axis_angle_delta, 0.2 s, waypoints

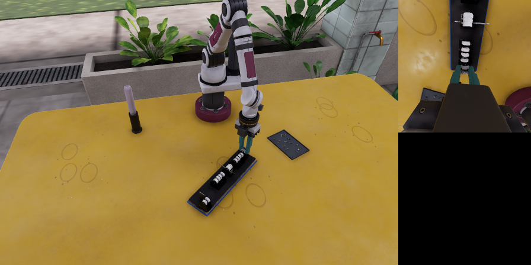R 330 50 65, -2 0 -100, -78 -63 2, 18. Camera 1053 -237 860, -73 11 -68, 18 98 -2

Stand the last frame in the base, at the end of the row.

position: 0.3 -0.1 -0.3; gripper: 0.0
